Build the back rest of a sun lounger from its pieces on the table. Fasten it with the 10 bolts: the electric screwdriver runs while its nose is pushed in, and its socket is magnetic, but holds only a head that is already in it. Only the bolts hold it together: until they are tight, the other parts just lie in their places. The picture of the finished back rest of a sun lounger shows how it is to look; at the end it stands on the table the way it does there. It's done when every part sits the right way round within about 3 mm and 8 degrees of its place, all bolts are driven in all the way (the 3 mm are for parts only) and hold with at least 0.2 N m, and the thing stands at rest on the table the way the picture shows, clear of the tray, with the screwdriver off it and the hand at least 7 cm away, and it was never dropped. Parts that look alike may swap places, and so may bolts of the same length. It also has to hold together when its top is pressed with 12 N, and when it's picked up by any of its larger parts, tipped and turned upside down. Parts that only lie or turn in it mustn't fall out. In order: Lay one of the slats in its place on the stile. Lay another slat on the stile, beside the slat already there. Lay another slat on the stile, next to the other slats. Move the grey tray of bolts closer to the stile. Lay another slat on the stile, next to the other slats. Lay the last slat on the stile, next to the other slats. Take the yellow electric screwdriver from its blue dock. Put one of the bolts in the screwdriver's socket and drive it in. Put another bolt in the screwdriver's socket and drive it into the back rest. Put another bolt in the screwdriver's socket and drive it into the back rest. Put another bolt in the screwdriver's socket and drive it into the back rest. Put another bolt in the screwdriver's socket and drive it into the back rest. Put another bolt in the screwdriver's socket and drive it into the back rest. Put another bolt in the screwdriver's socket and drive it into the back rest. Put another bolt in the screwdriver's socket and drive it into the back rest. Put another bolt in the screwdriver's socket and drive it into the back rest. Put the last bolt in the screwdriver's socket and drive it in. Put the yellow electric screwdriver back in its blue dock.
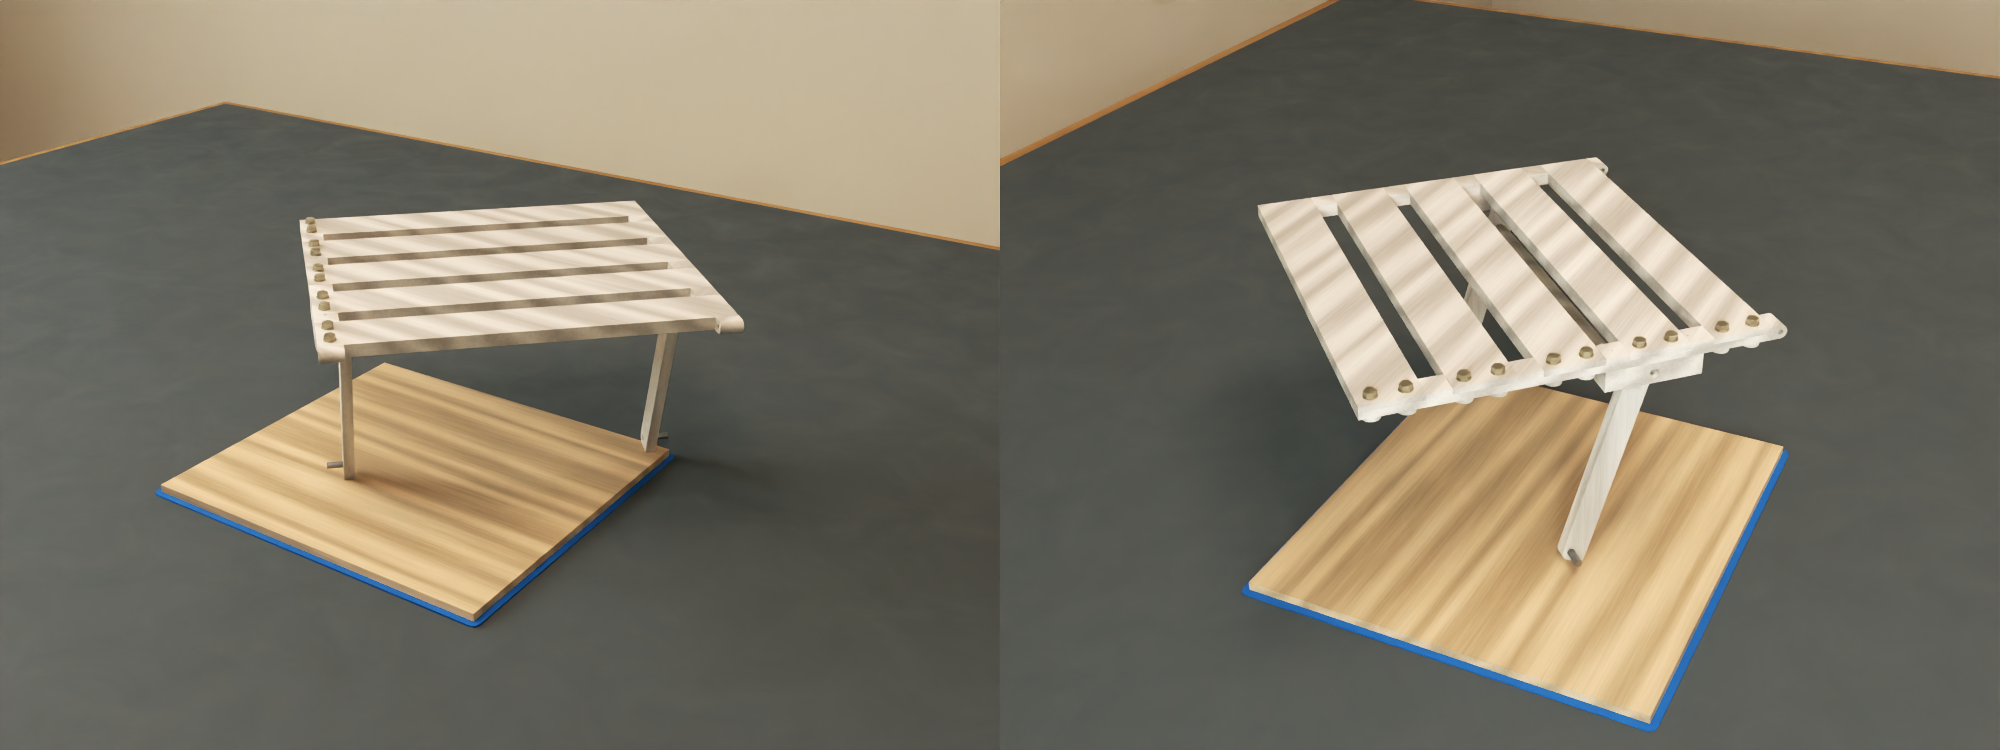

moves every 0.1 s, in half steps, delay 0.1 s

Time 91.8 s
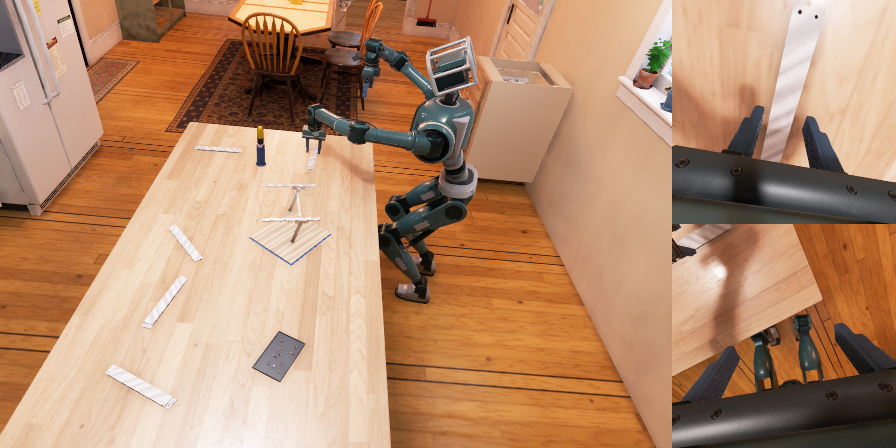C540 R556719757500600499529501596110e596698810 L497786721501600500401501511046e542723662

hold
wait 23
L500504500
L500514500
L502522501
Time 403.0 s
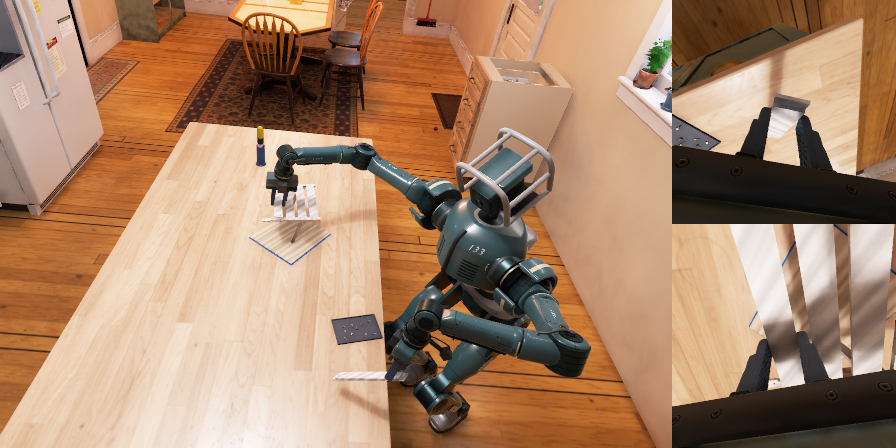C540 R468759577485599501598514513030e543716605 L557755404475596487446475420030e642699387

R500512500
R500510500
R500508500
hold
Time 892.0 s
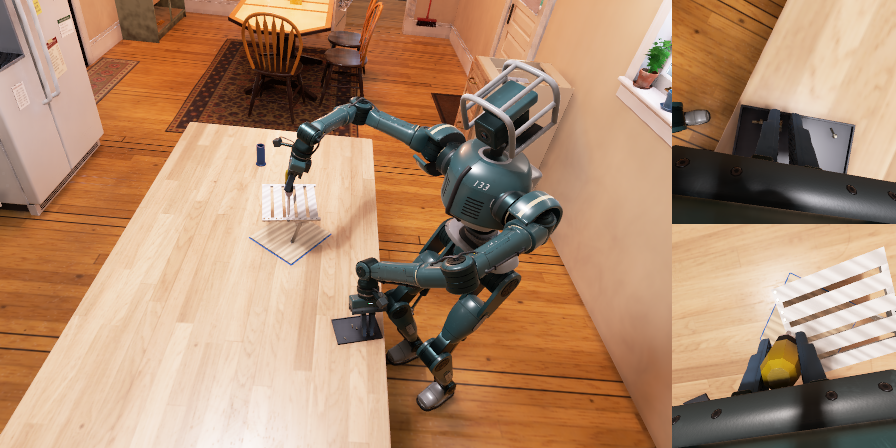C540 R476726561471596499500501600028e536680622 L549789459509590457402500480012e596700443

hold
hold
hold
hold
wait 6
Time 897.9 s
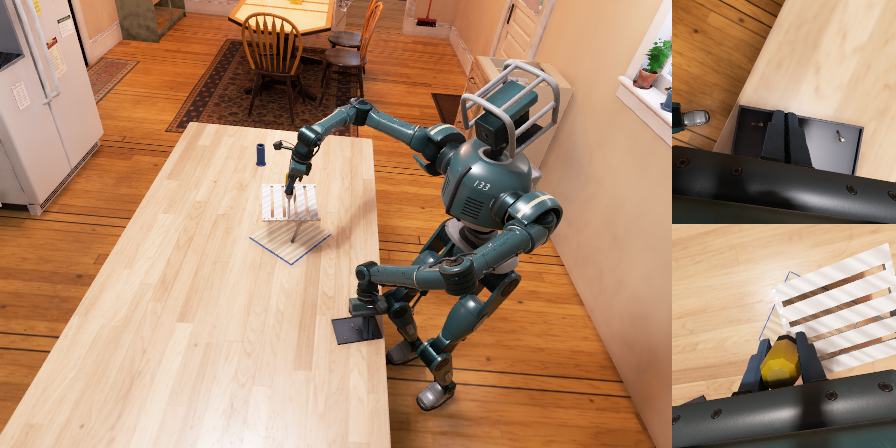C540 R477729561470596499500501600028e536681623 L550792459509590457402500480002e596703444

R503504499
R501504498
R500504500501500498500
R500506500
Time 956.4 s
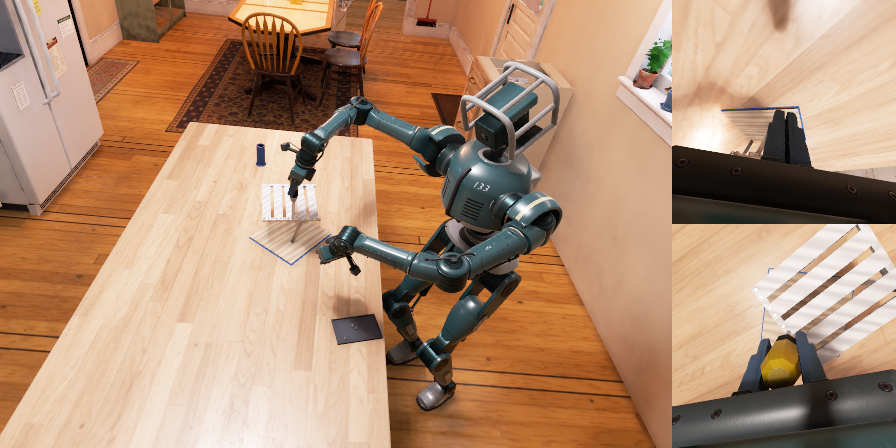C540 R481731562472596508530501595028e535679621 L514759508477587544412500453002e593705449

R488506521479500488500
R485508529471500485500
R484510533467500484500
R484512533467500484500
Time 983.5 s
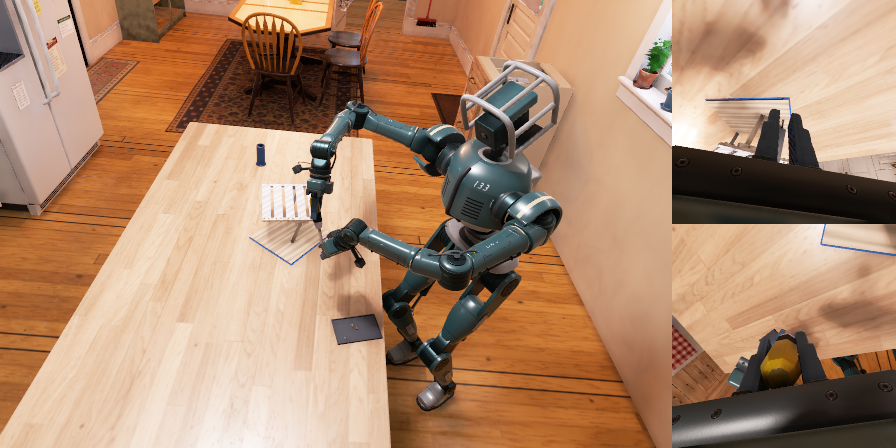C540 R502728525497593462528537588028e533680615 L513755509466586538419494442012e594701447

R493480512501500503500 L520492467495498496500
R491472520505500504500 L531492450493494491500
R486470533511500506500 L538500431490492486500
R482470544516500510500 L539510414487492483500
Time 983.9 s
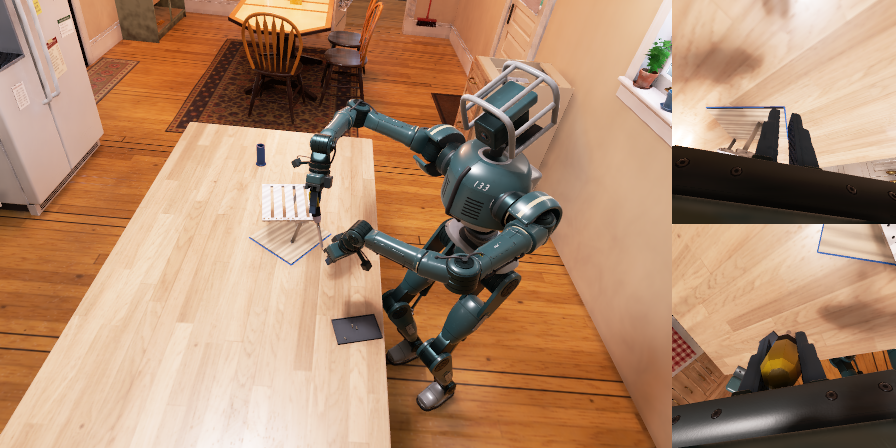C540 R500723530494594466527534590028e534678616 L519754499470590532421495439012e598698440

R478472556519500511500 L538522405485490482500
R478476562521500512500 L536534407485490482500
R476484566521500512500 L533544410485490482500
R477490568522502510500e512486519 L527550412487490483500
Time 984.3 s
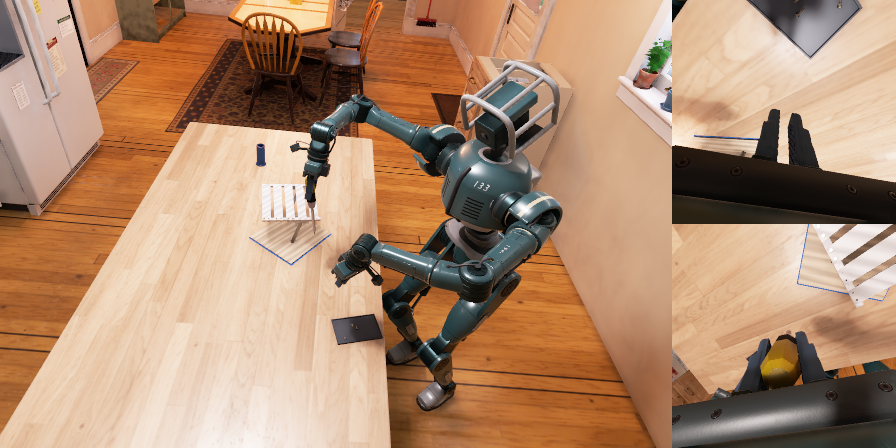C540 R496718541486597479525524594028e535676619 L526760481479595522424499435012e603697435

R477496568522502510500 L525556418485490484500
R477502564521500512500 L523562423485490484500
R479512558521500512500 L519568430485490484500
R482520551522500510500 L515576440483490483500
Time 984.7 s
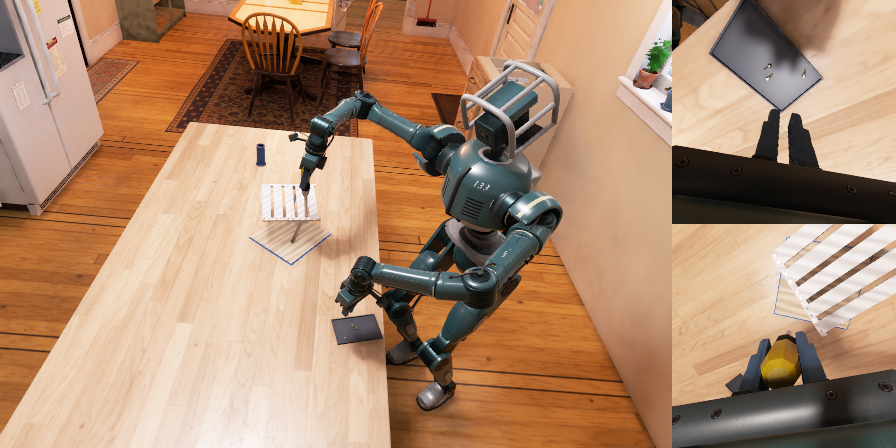C540 R490718556477597495524511596028e537674623 L532773463491599511430501429012e605700432

R487526536518500509500 L511572457486490486500
R494528521511500504500 L507562475488492491500
R498522510506500502500 L502542488
R499512502 L501524496496500499500
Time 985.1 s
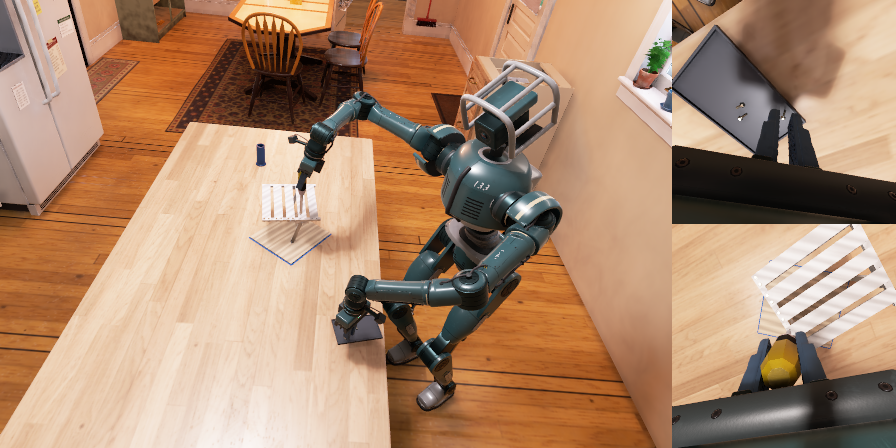C540 R488724563472596506524501597028e538676625 L534788455500600501434500424012e603706436

R501504498 L500510500
L500504500500500500500
hold
hold
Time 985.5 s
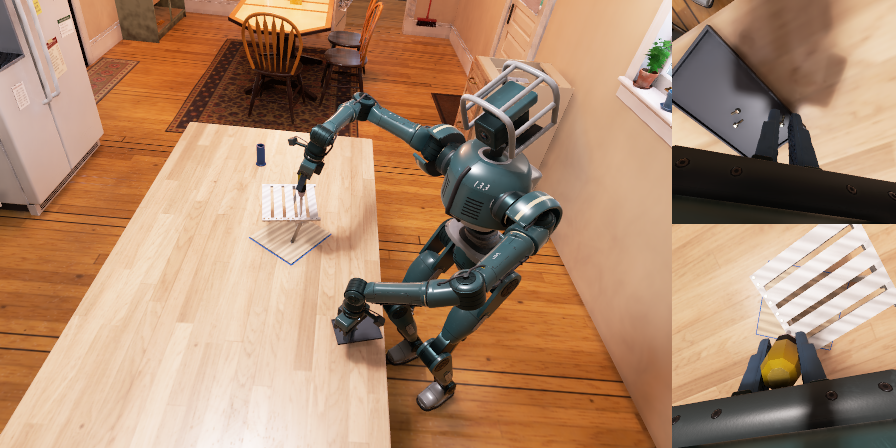C540 R488725563472596506524501597028e538676625 L534790455500600500434500425012e602708438

hold
hold
hold
hold
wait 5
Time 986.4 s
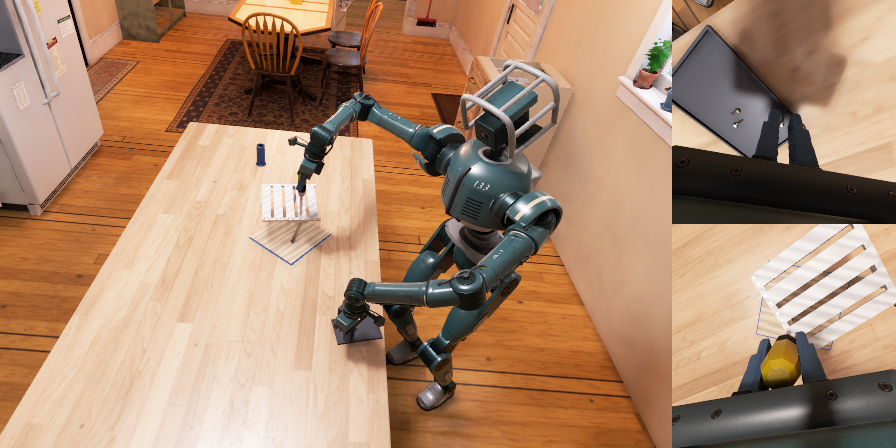C540 R488725563472596506524501597028e538676625 L534790455500600500434500425012e602708437

hold
hold
hold
hold
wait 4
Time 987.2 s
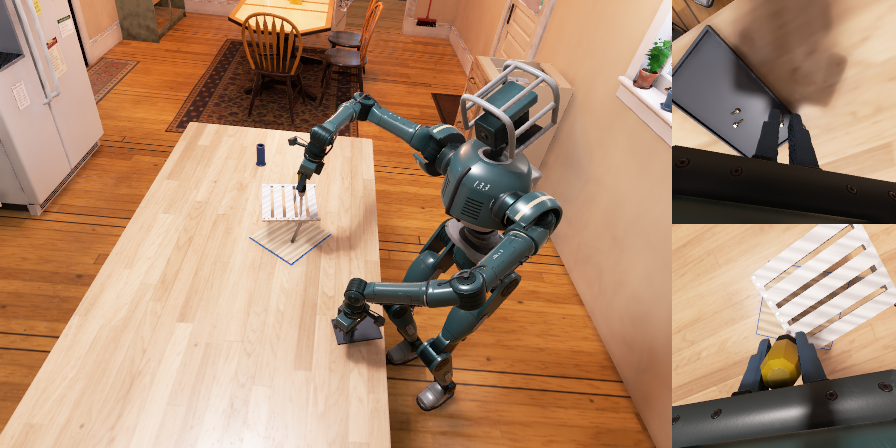C540 R488725563472596506524501597028e538676625 L534790455500600500434500425012e602708437

hold
hold
hold
hold
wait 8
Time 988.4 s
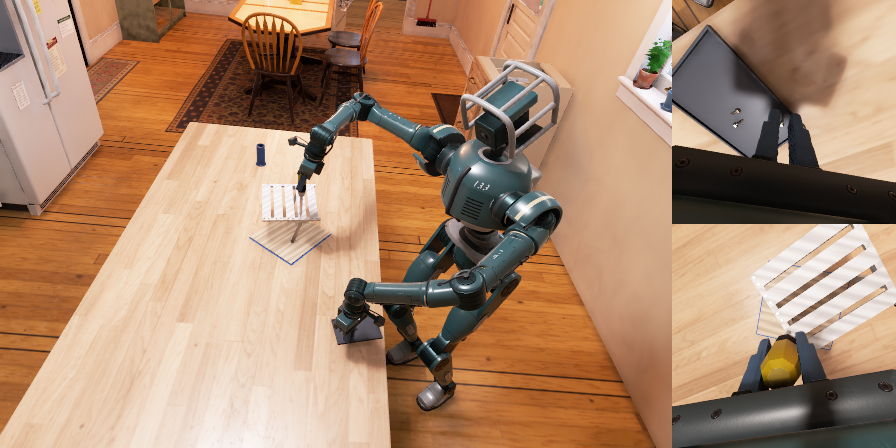C540 R488725563472596506524501597028e538676625 L534790455500600500434500425012e602708437

hold
hold
hold
hold
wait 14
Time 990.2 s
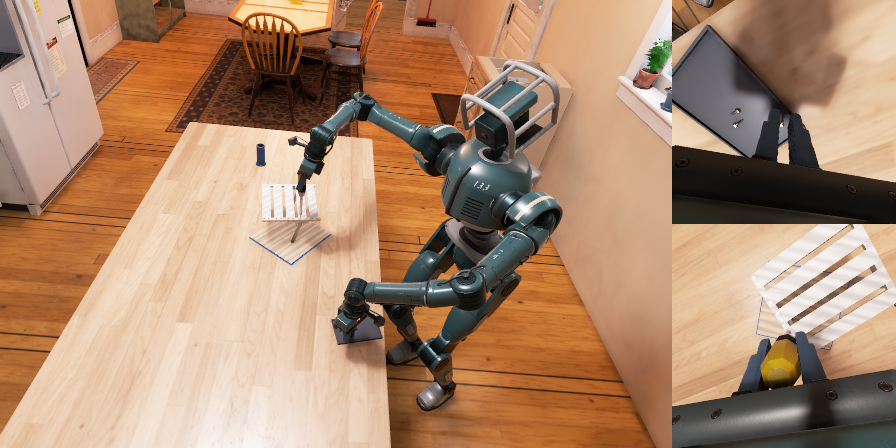C540 R488725563472596506524501597028e538676625 L534790455500600500434500425012e602708437

hold
hold
hold
hold
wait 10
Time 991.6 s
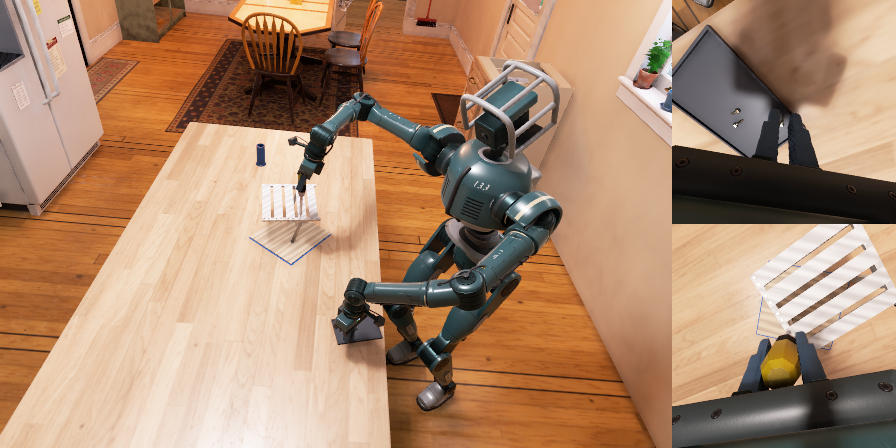C540 R488725563472596506524501597028e538676625 L534790455500600500434500425012e602708437

hold
R500504500 L494502504509502510500
R500508500 L488504510519504519500
R500508500 L485504512520504522500
R499508502 L486504514520504520500e523510478
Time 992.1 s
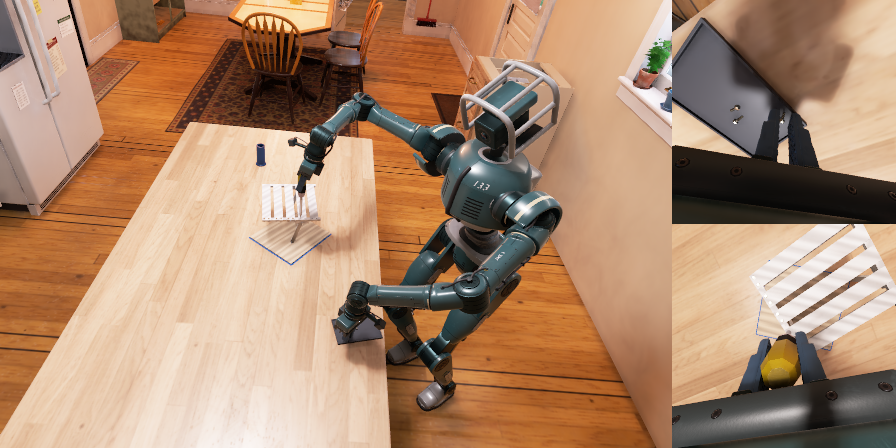C540 R488727563472596506524501597028e538677625 L533790456491599509433500426012e606710434

R499508502e500496500 L491508512515502516500
R500504500 L494510504507500509500
R500504500 L497508501
hold
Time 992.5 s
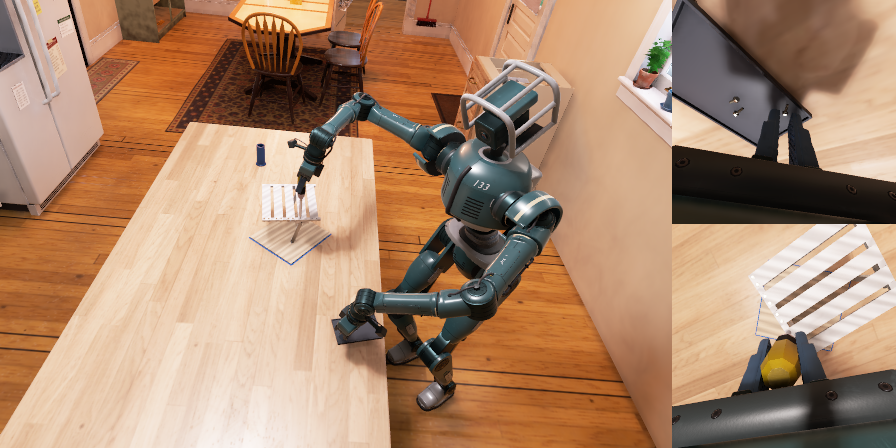C540 R487728563472596506524501597028e538676625 L531792458481597517432500427012e609711432

L500502500
L500502500500500500495
hold
hold
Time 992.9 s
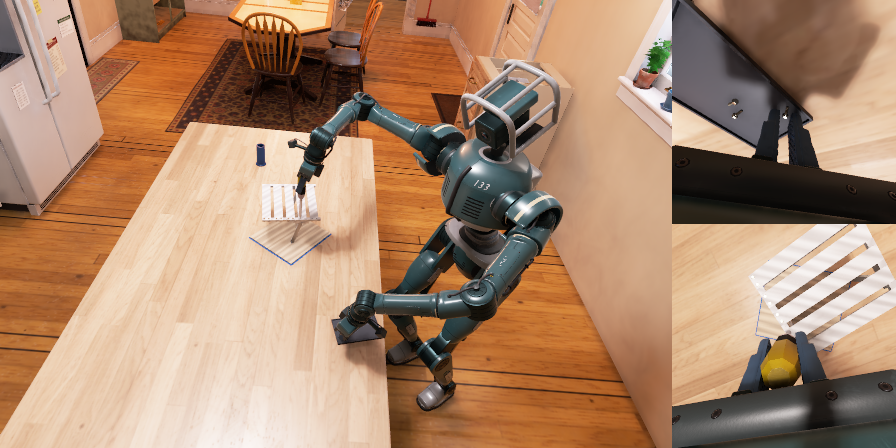C540 R487728563472596506524501597028e538676625 L531792458481597518432500427008e609711432

hold
L499500502
L499500508500500500497
L499500515
L498500518
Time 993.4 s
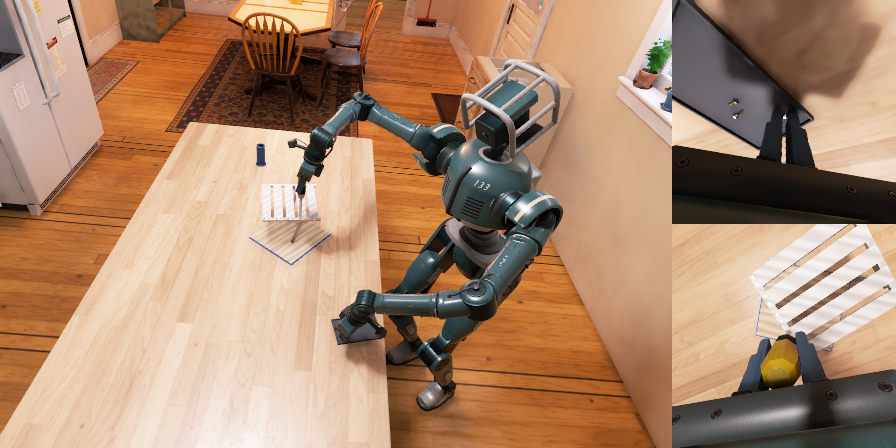C540 R487728563472596506524501597028e538676625 L531792459481597518432500427006e608711432

L498500516
L498500510
L500500506500500500506
hold
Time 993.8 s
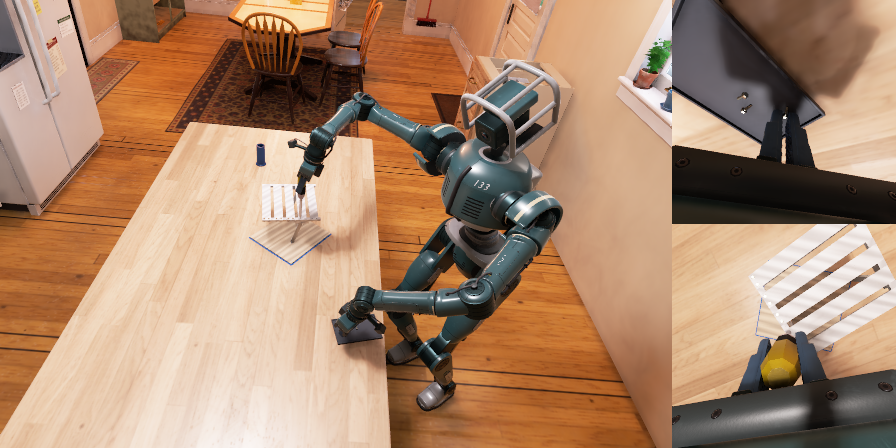C540 R487728563472596506524501597028e538676625 L530792462481597518432500427006e607711433

hold
hold
L501500496495500496500
L510502491486502484500
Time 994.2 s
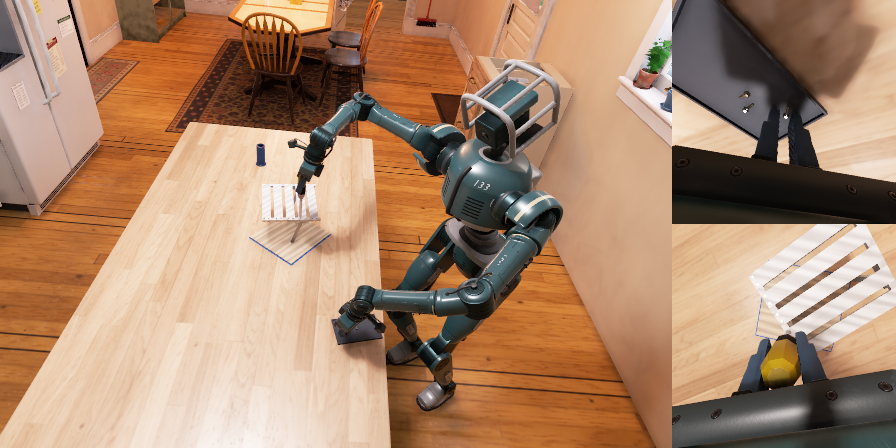C540 R487728563472596506524501597028e538676625 L531792462481597517432500427012e607711434

L514502486480500478500
L517504483477500475500
L514504486480500480500
L506504494489500490500
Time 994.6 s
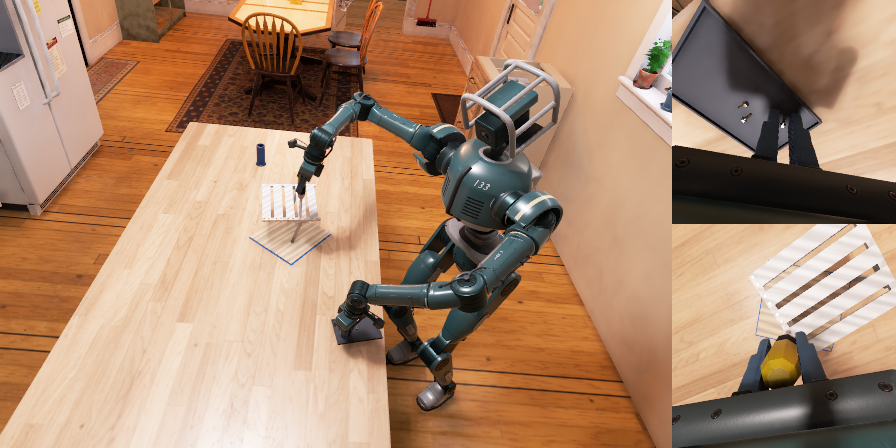C540 R487728563472596506524501597028e538676625 L533793460495600505432500427012e602709438

hold
hold
hold
hold
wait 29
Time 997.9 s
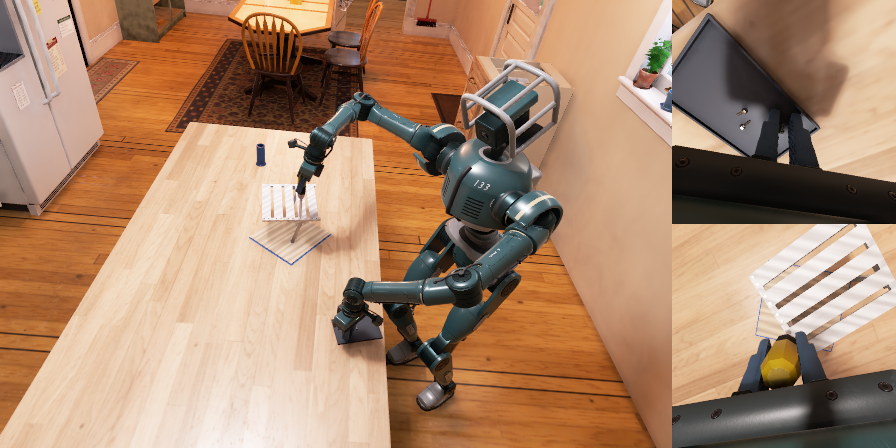C540 R487728563472596506524501597028e538676625 L534793459500600500432500427012e600709440

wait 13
R502504501
R504504499
R505504498
R504504499501500498500
hold
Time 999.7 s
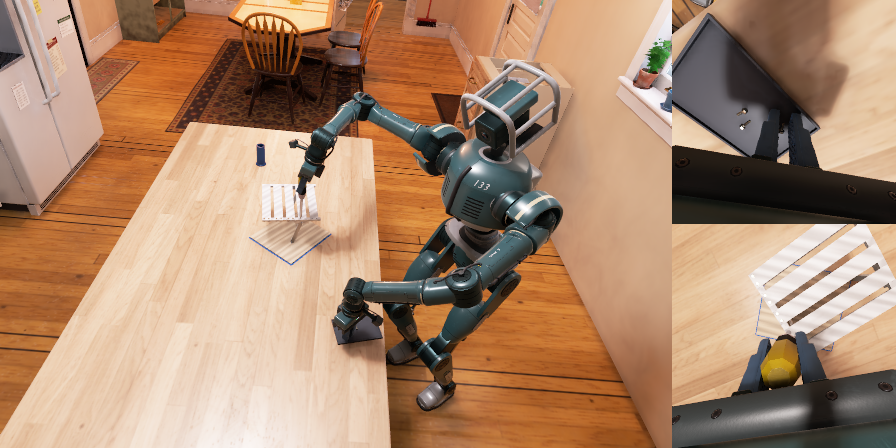C540 R488728563471596506524501597028e538676625 L534793459500600500432500427012e600709440

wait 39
R499504502
R495504502
hold
R497500501
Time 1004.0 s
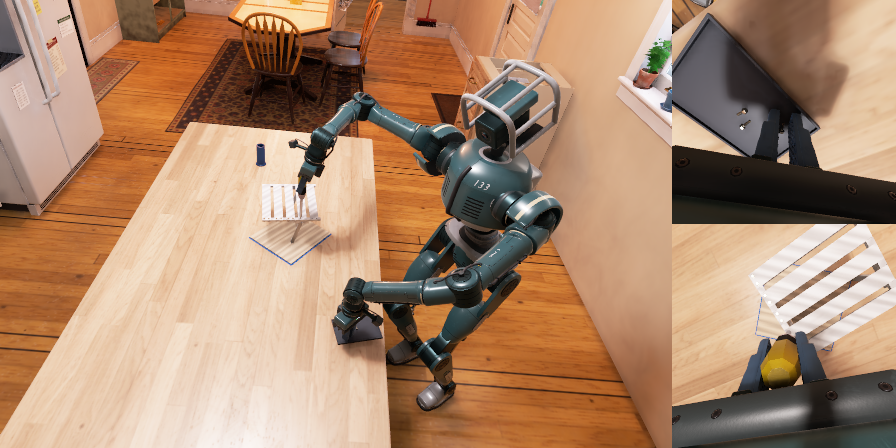C540 R488729563472596506524501597028e538677625 L534793459500600500432500427012e600709440

hold
hold
hold
hold
hold
